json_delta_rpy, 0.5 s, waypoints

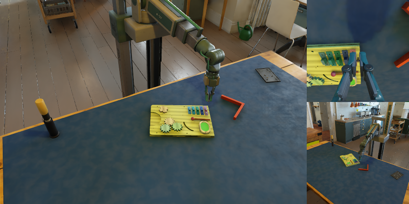R 635 68 69, 16 -8 -98, 48 88 0, 6. Base. Camera 1313 -603 872, -66 33 -67, 45 89 0

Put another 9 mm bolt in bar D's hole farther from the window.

{"arm": {"position": {"x": 1.2, "y": -15.7, "z": -17.6}, "rotation": {"roll": -1.4, "pitch": -2.2, "yaw": 0.4}, "grip": 0.07}}
